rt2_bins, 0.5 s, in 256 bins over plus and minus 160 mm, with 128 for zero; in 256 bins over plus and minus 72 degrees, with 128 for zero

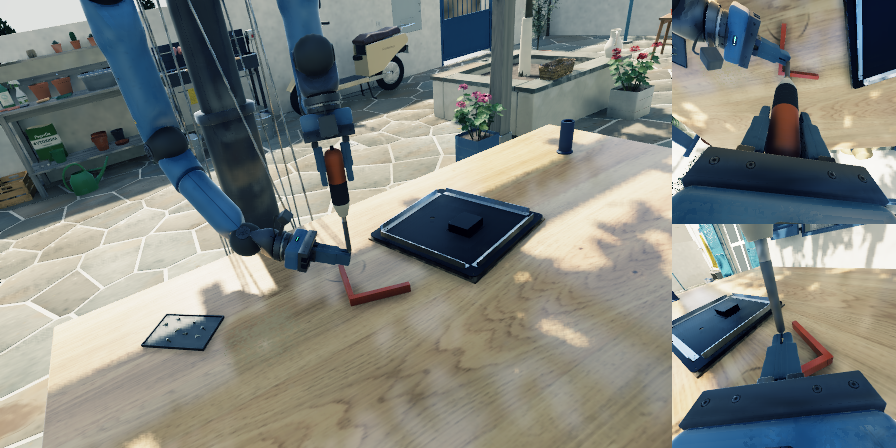R 493 34 835, 62 75 -24, 77 -64 1, 2. L 508 41 1027, 28 -11 -95, 38 92 1, 39. Base. Camera 1183 -272 1342, -80 35 -49, 47 87 -16

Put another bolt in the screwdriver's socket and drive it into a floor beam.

0 129 129 127 135 122 128 243 128 127 124 128 128 128 175 128 128 128
